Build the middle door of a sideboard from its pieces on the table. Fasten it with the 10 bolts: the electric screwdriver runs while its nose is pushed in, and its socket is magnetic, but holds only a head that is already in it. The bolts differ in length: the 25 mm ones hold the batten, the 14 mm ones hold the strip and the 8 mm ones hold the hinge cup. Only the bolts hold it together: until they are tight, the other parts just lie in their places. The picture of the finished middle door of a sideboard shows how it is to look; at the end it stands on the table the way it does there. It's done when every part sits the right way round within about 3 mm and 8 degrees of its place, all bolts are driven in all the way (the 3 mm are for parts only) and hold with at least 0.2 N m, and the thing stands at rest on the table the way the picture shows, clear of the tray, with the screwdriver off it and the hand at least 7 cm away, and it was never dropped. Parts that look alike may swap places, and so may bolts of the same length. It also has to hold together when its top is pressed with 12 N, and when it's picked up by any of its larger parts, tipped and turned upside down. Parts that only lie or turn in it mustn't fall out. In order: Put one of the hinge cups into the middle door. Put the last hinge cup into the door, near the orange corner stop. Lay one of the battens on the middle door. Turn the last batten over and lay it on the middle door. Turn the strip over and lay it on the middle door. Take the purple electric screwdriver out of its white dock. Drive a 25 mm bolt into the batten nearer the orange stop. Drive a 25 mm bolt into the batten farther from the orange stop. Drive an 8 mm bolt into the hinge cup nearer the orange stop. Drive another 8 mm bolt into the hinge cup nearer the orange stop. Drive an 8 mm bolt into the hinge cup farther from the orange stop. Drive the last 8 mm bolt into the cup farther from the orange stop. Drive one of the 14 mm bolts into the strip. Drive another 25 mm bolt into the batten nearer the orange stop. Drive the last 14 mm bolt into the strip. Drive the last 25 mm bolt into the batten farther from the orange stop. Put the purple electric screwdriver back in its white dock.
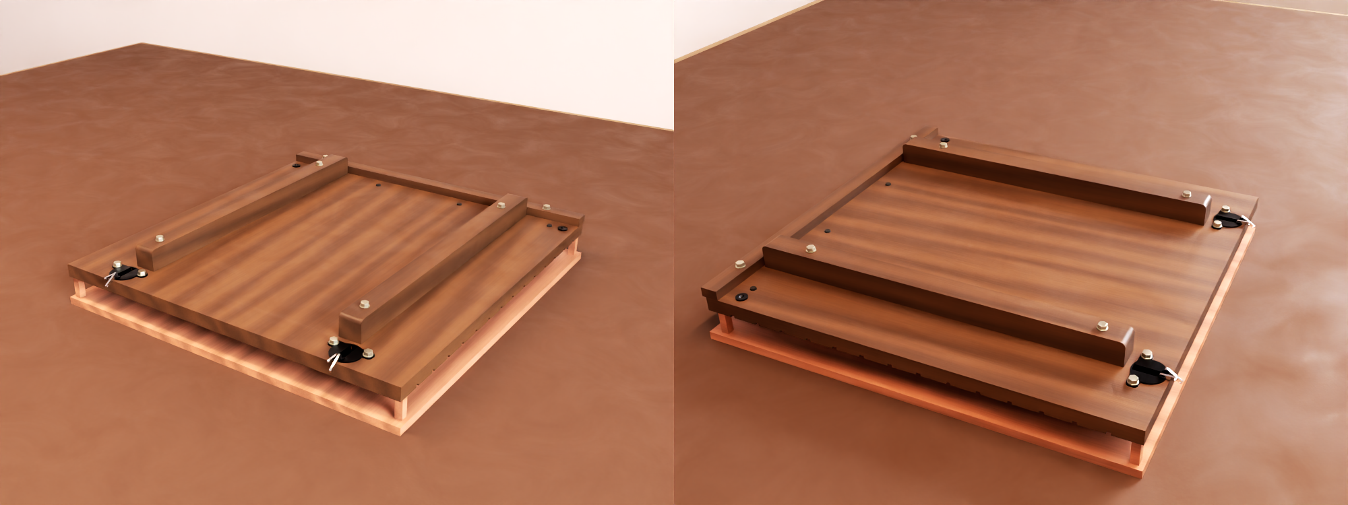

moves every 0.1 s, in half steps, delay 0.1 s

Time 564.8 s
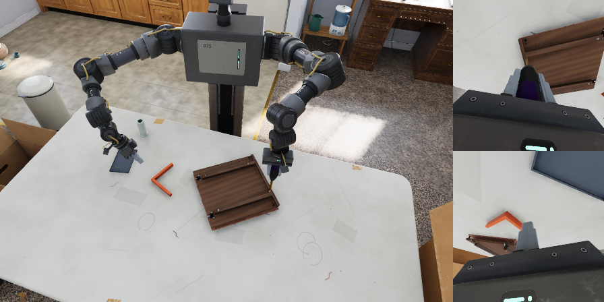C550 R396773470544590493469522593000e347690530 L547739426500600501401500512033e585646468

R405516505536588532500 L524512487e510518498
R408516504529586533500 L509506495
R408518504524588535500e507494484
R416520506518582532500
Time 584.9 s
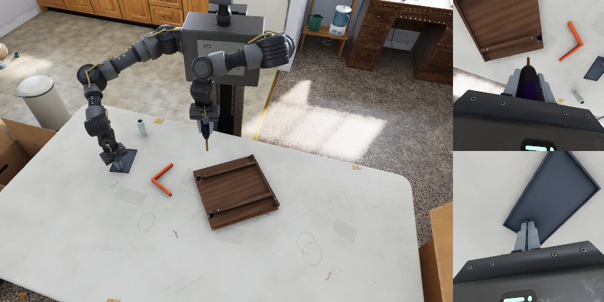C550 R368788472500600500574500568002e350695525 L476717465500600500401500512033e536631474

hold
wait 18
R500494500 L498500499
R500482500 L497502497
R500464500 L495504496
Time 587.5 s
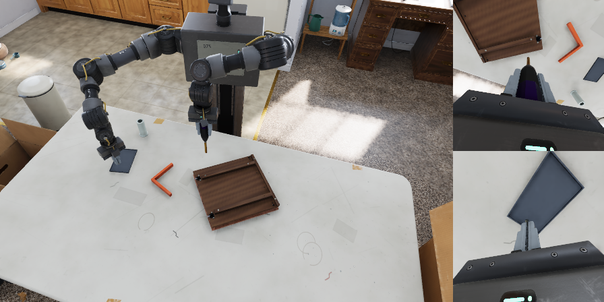C550 R368776472501600499571499570002e348688525 L475719464500600500401500512033e534632474

R559460496492444479500 L498502499
R578476494486428474500
R590488495479414468500
R595492495474408466500
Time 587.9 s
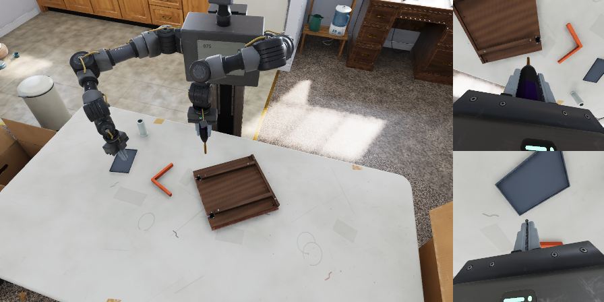C550 R382769471518598496534497594002e347681527 L475720463500600500401500512033e533633474

R596492493468410468500
R598492492461412469500
R600490493453412468500
R600490493449416468500
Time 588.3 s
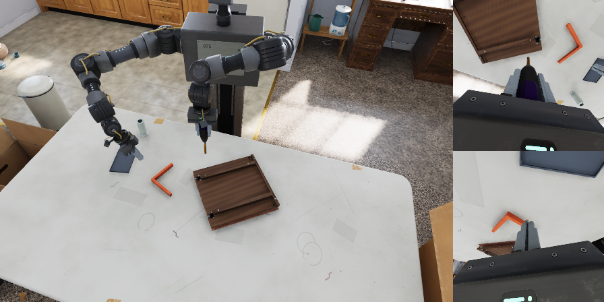C550 R402767470543590494471520594002e347684527 L475720463500600500401500512033e533633474

R596490493445422471500
R596490493438426472500e506522496
R596488491432428471500
R596488491427430471500
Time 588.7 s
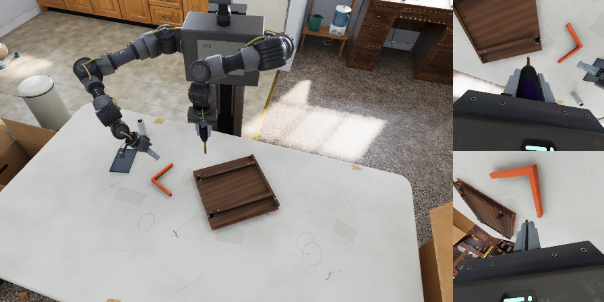C550 R422765469566575491437561549002e348688527 L475720463500600500401500512033e533633474

R593490494427438473500
R593490494422444473500
R593488494416448472500
R593488494411452473500
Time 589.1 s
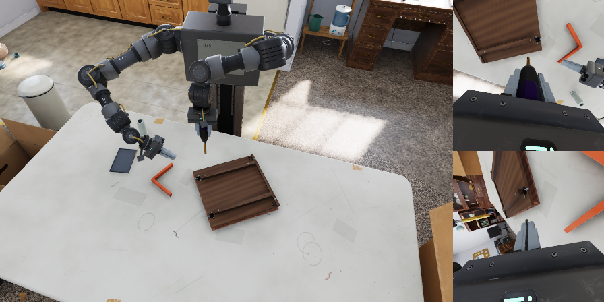C550 R441762467583555489444581481002e351695524 L475720463500600500401500512033e533633474

R591488493409460474500e528546478
R590488491408466475500 L502498501
R594486492403470476500
R590486495408478475500
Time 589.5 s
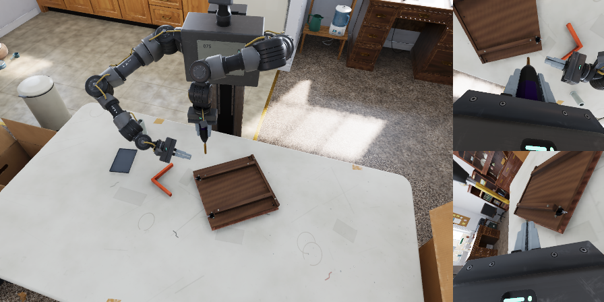C550 R460760466595530488473554421002e357704520 L475720464500600500401500512033e533633474

R577490496418486478500
R559492496435490483500
R540494499455494488500
R522496499474498495500
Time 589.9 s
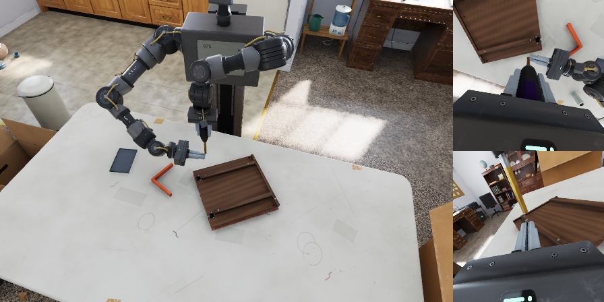C550 R475758465599509488487508401002e366715515 L475720463500600500401500512033e533633474

R511498501488500497500
hold
hold
hold
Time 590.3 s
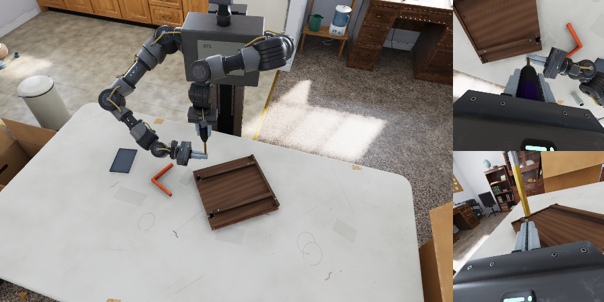C550 R477757465599505488488500401002e368718514 L475720463500600500401500512033e533633474

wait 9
L501498503
L503500503
L505500504
L505502504
L506504505
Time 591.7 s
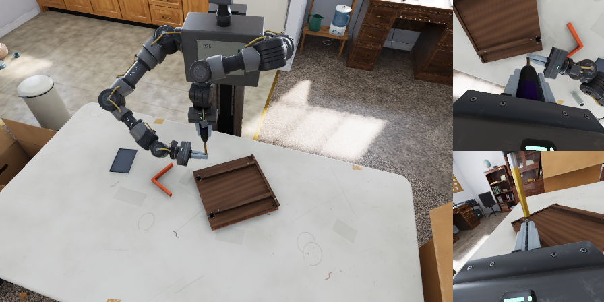C550 R477757465599506488488500401002e368718514 L475720464500600500401500512033e534633474

L506506505
L503506503
L502508501
L502510501
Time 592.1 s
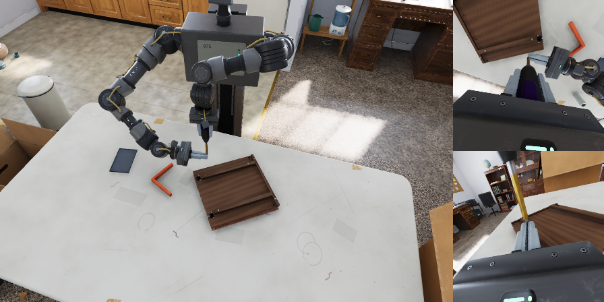C550 R477757465599506488488500401002e368718514 L476722465500600500401500512033e535634473

L502510501
R500496500 L502508501
L502510501
L500510500
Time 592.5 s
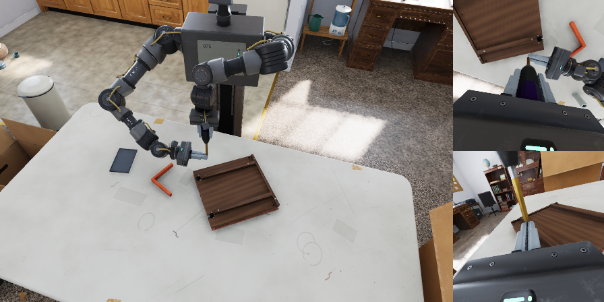C550 R477758465599506488488500401002e368718514 L476724465500600500401500512033e535635473

R500494500499500497506 L500510500
R500496500500500500490 L500508500
hold
R502494501
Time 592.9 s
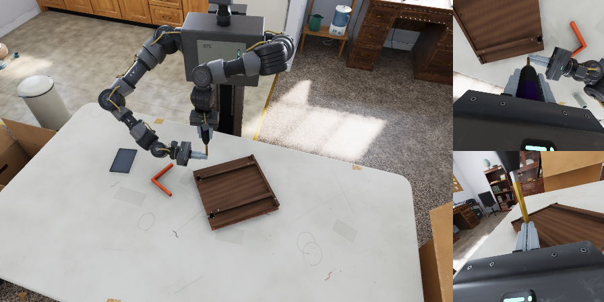C550 R477758465599506488488500401000e368717514 L476725464500600500401500512033e534636472

L501504503
hold
hold
L501504503
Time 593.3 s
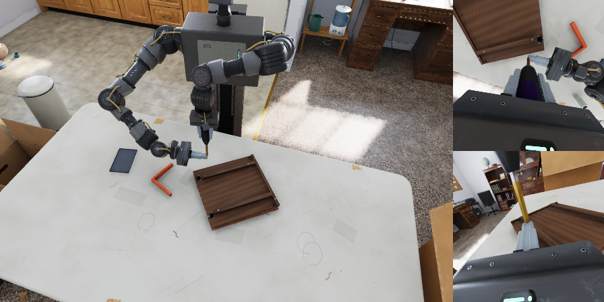C550 R477758465599507488488500401000e368717514 L476725465500600500401500512033e534636472

L501496503
L501494503
L500494500
hold
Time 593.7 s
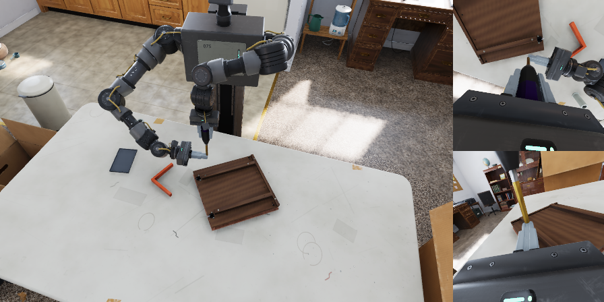C550 R477757465599507488488500401000e368717514 L476724465500600499401500512033e535635473

L500498500
R500500500501500498506
L501498503
hold
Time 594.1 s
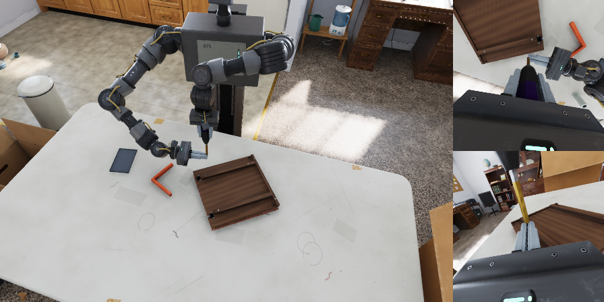C550 R477757465599506488488500401002e368717514 L476724464500600500401500512033e535635473

hold
R499500502500500500506
hold
hold
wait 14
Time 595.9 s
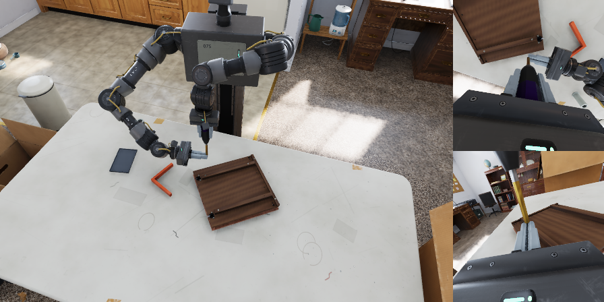C550 R477757465599506488488500401002e368718514 L476724465500600500401500512033e535635473

hold
R500500500500500500514
R500500500500500500512
hold
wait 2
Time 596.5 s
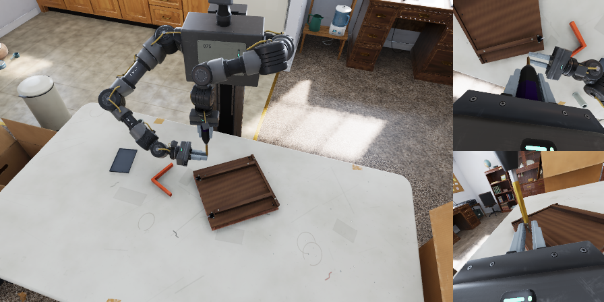C550 R477757465599506488488500401014e368718514 L476724465500600500401500512033e535635473

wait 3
R497500501
R488498503499500502500 L503496499
R472498505499500506500 L506496496
R452496509501500516500 L520496489
R433496511503500528500 L536498479
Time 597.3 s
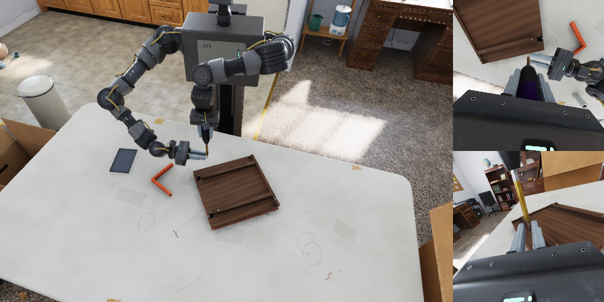C550 R474757465599507488488500401014e366716515 L477724464500600500401500512033e535635472

R421494514506500540500 L556502464
R413494517507500552500 L572508454
R409494520508500559500 L585512449
R405494520508498563500e468388507 L588514448
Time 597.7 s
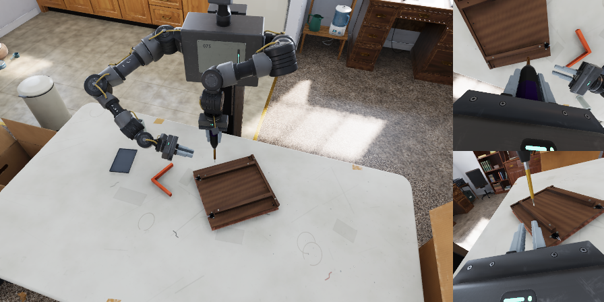C550 R458756468593534488487500401014e355700519 L487725457500600500401500512033e545636470

R397492523510498569500 L588512448e567504493
R391490523510500570500 L587512445
R391488523510500569500 L587512445
R393490523509498566500 L588516448
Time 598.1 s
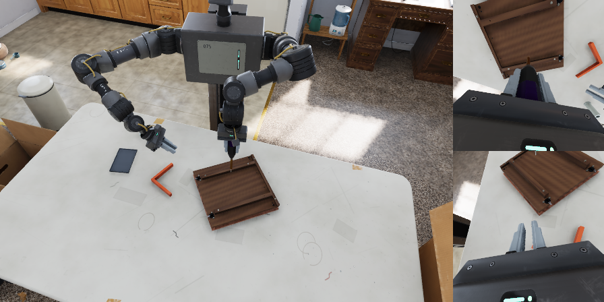C550 R437755472568573491487500401014e350678521 L505728446500600500401500512033e559637468

R396488521509498566500 L589516446
R399488520510500564500 L587516445
R403486519509500561500e534436465 L586514447e543508502
R415486518507500552500 L580514451
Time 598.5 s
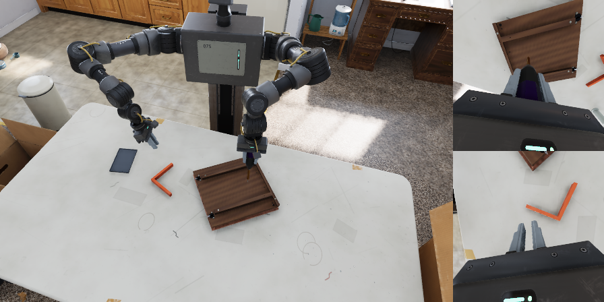C550 R415752477529596496487500401014e353663518 L524732435500600500401500512033e572641468

R440488512505500537500 L565514459
R464494508504500524500 L546516471
R483498503 L528514482
L513508491
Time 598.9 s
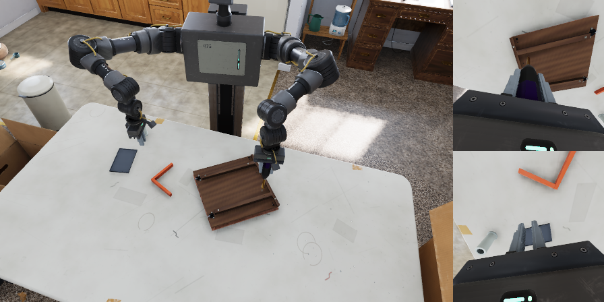C550 R402750479502600500487500401014e357656514 L538736426500600501401500512033e578643468

hold
L501498503
hold
hold
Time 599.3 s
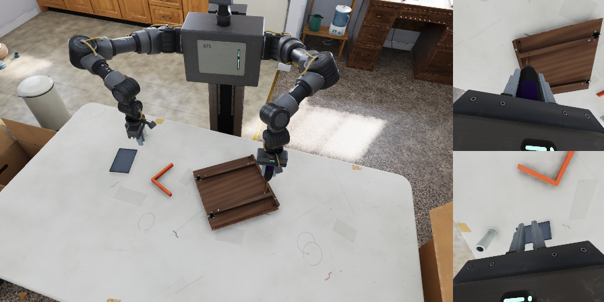C550 R401750479500600500487500401014e358656513 L540737425500600500401500512033e579644468

hold
hold
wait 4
L498498499
L499498497
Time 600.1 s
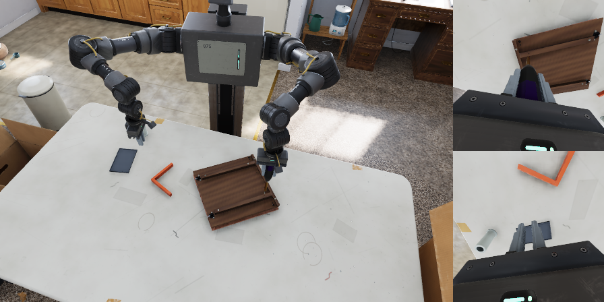C550 R401750479500600501487501401014e358656513 L540737425500600500401500512033e579644468

L500498496
L501500494
L499502493
L498504495
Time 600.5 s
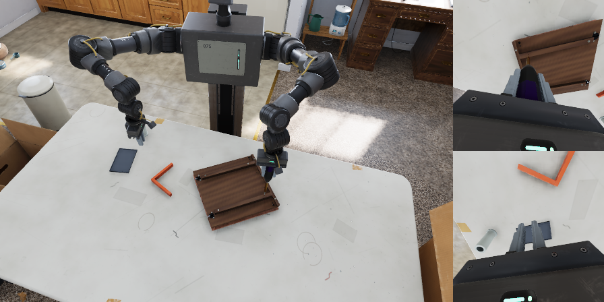C550 R401750479500600501487501401014e358656513 L540738424500600500401500512033e578645467

L500506496
L501506498
L500508500
L499508502
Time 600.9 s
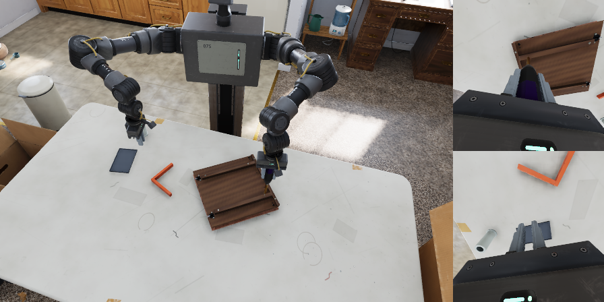C550 R401750479500600501487501401014e358656513 L540739423500600500401500512033e577646467

L499508502
L499508502
L500508500
L500508500e506516496
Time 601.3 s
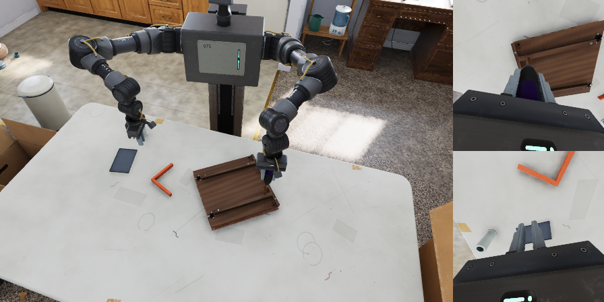C550 R401750479500600501487501401014e358656513 L540742423500600500401500512033e577648466

L500506500
L500506500
L499504502
L499496502
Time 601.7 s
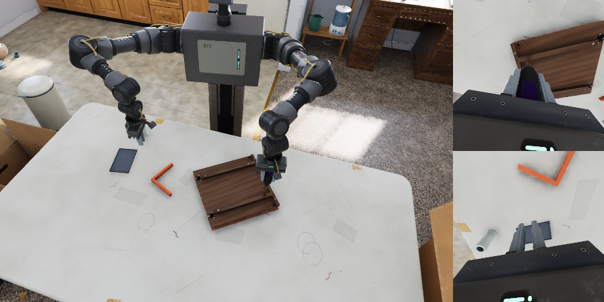C550 R401750479500600501487501401014e358655513 L540744423500600501401500512033e578650465

hold
hold
hold
hold
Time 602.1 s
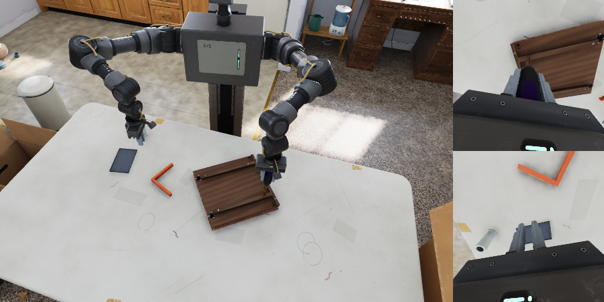C550 R401750479500600501487501401014e358656513 L540743423500600500401500512033e578650465

hold
hold
L500498500
hold
hold
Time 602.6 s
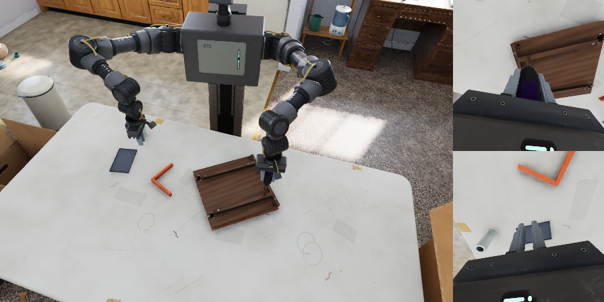C550 R401750479500600501487501401014e358655513 L540743423500600500401500512033e578650465

L500500500
L500504500
L500508500
L500510500
hold
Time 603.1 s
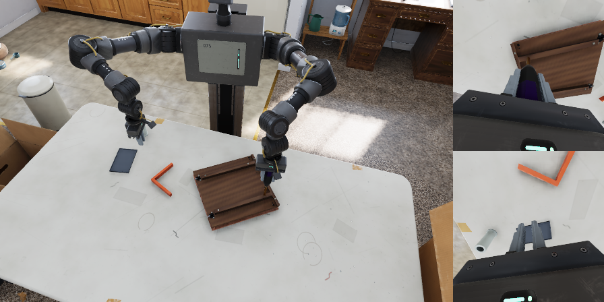C550 R401750480500600500487500401014e358655513 L539744423500600500401500512033e578651465

hold
hold
hold
hold
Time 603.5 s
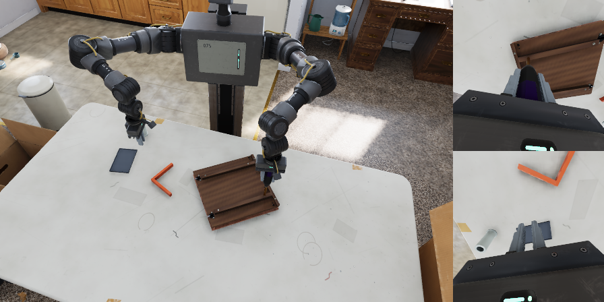C550 R401750480500600500487500401014e358656513 L539744423500600500401500512033e577651465

L502506501e510516498
L502508501
L500510500
hold
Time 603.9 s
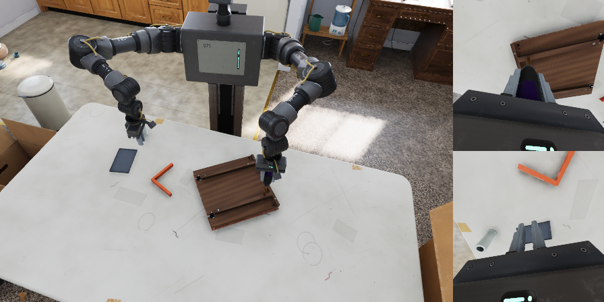C550 R401750480500600500487500401014e358655513 L539744423500600500401500512033e578652465

L500508500
hold
L502510501
hold
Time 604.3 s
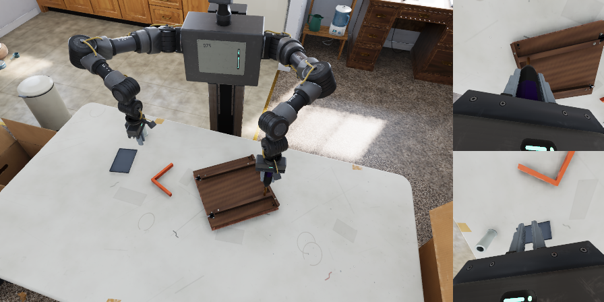C550 R401750480500600500487500401014e358655513 L539745423501600500401500512033e578653465

hold
L500508500
L500510500
hold
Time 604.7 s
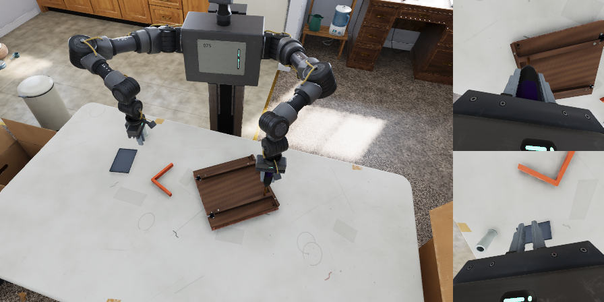C550 R401750480500600500487500401014e358655513 L540745423500600500401500512033e578653465

hold
hold
L500510500
hold
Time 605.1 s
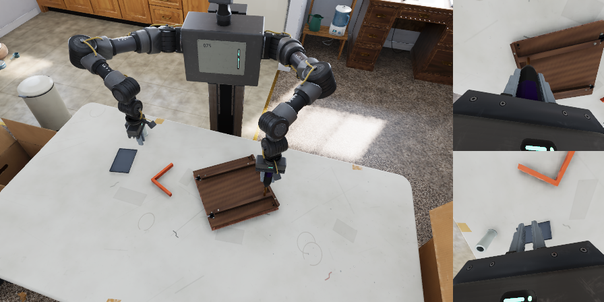C550 R401750480500600500487500401014e358655513 L539745423500600500401500512033e578653465

hold
hold
L502510501
hold
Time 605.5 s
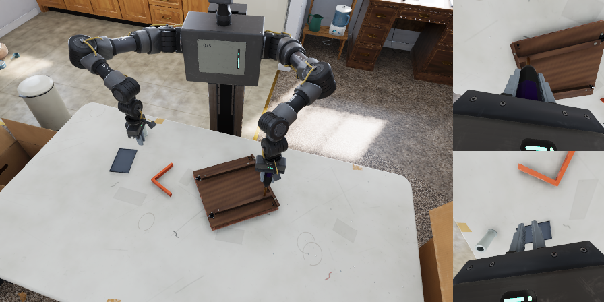C550 R401750480500600500487500401014e358655513 L539745423501600500401501512033e578653465

hold
hold
L501510498
hold
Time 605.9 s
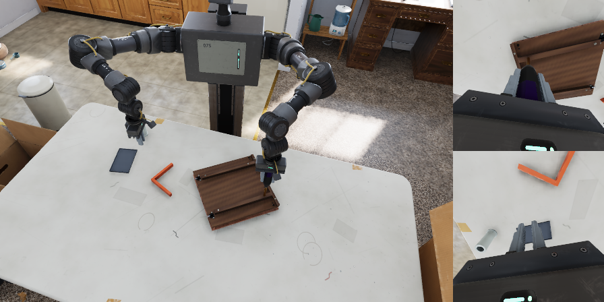C550 R401750480500600500487500401014e358655513 L539745423500600500401500512033e579653465

hold
hold
hold
L500510500
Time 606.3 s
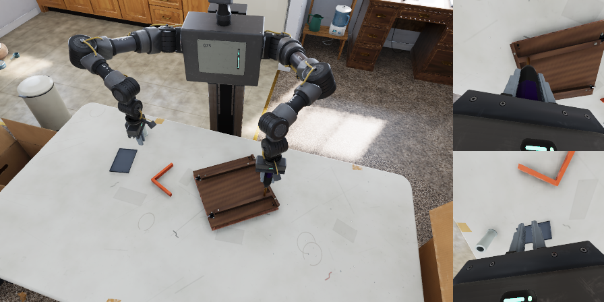C550 R401750480500600500487500401014e358655513 L539746423500600500401500512033e578653465

hold
hold
hold
hold
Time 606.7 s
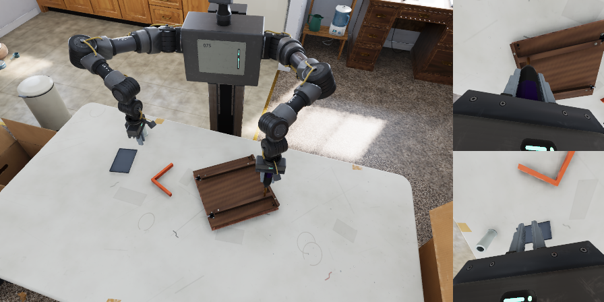C550 R401750480500600500487500401014e358655513 L539746423501600500401500512033e578654465

L502510501
hold
hold
L500510500
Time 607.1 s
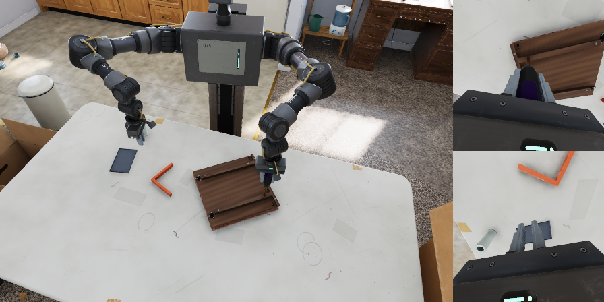C550 R401750480500600500487500401014e358655513 L540746423500600500401500512033e578654465

hold
hold
hold
hold
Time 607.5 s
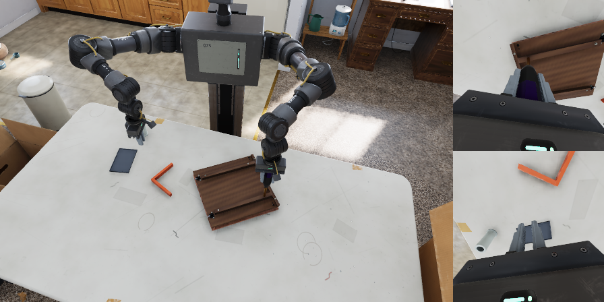C550 R401750480500600500487500401014e358655513 L539746423501600500401500512033e578654465

L500510500
hold
hold
hold
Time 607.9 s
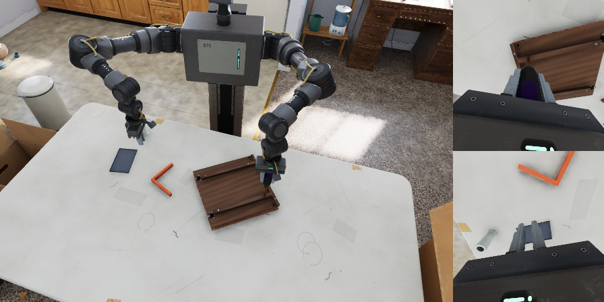C550 R401750480500600500487500401014e358655513 L539746423500600500401500512033e578654465

hold
hold
hold
hold
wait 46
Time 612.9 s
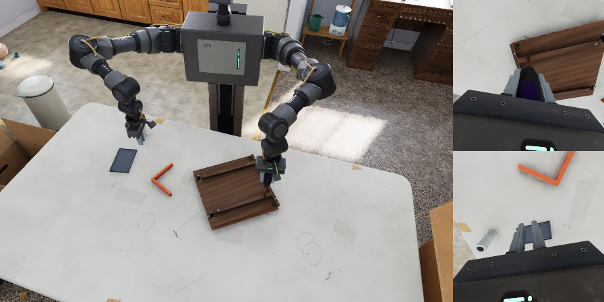C550 R401750480500600500487500401014e358655513 L539746423500600500401500512033e578654465

hold
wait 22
L500508500
L500506500
L500500500
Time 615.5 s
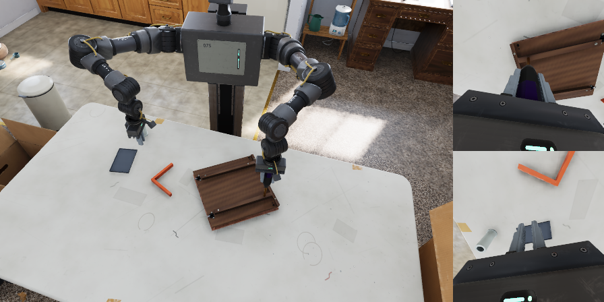C550 R401750480500600500487500401014e358655513 L539746423501600500401500512033e578654465

L500492500
L502476501
L503456503
L509440515
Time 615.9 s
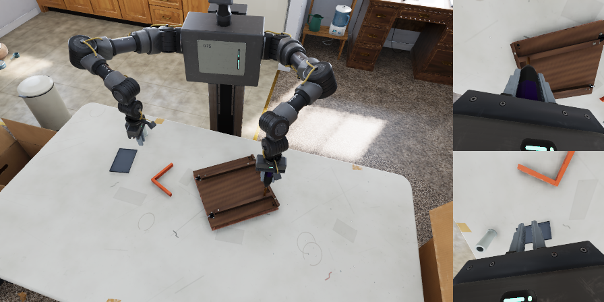C550 R401750479500600501487501401014e358656513 L540743423500600500401500512033e579653465

L517442530
L533452548
L545464560
L553474571e577476538
